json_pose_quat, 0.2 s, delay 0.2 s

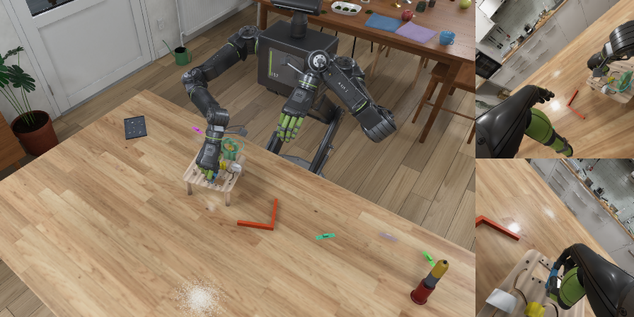R 596 18 875, 1 0 -100, 95 30 1, 6, tips 18 32 106, 18 60 108, 6 45 63, -10 43 56, -22 42 51. L 421 216 1094, 0 0 -100, -100 0 0, 96, tips 15 12 123, 21 -106 124, 4 -106 125, -13 -107 122, -28 -104 102. Base. Camera 1255 647 1890, -55 -43 -71, -60 80 -2
{"right": {"position": [0.596, 0.018, 0.875], "rotation": [0.003, 0.590, 0.807, 0.002], "gripper": 0.006, "thumb": [0.018, 0.032, 0.106], "index": [0.018, 0.060, 0.108], "middle": [0.006, 0.045, 0.063], "ring": [-0.010, 0.043, 0.056], "little": [-0.022, 0.042, 0.051]}, "left": {"position": [0.421, 0.216, 1.094], "rotation": [0.001, 0.708, -0.706, -0.002], "gripper": 0.096, "thumb": [0.015, 0.012, 0.123], "index": [0.021, -0.106, 0.124], "middle": [0.004, -0.106, 0.125], "ring": [-0.013, -0.107, 0.122], "little": [-0.028, -0.104, 0.102]}, "base": [0.000, 0.000, 0.000]}

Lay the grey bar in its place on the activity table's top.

{"right": {"position": [0.597, 0.018, 0.858], "rotation": [0.005, 0.580, 0.815, 0.004], "gripper": 0.000, "thumb": [0.017, 0.035, 0.105], "index": [0.019, 0.055, 0.105], "middle": [0.006, 0.044, 0.063], "ring": [-0.011, 0.044, 0.055], "little": [-0.021, 0.041, 0.051]}}
